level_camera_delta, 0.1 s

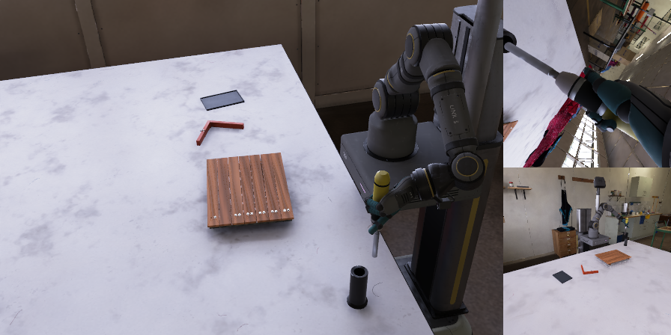R 183 764 898, -70 38 61, -64 5 -77, 0, tips 57 80 65, 17 26 62, 4 23 52. Base. Camera 1802, -4 59 80, 100 6 0

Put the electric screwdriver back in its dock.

R496503498500500500500t498500501i500499495m500504497 B500500500
